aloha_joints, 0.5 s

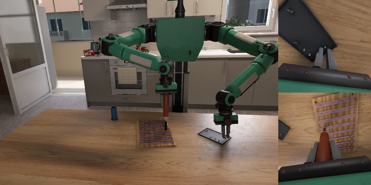R joints 84 26 -103 96 -97 75 60, 570 -76 181, -1 0 -100, 20 -98 0, 29. L joints 72 36 -109 85 -111 61 -119, 603 242 25, 8 8 -99, -5 100 8, 10. Torso joints 736. Base. Camera 1617 -32 606, -93 -17 -32, -17 99 -4
[1.252, 0.636, -1.902, 1.485, -1.945, 1.070, -2.072, 0.09, 1.462, 0.452, -1.802, 1.669, -1.688, 1.315, 1.041, 0.27, 0.736, 0.000, 0.000, 0.000]

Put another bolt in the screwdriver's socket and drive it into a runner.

[1.242, 0.630, -1.908, 1.481, -1.963, 1.065, -2.057, 0.09, 1.462, 0.454, -1.802, 1.671, -1.688, 1.315, 1.042, 0.00, 0.736, 0.000, 0.000, 0.000]
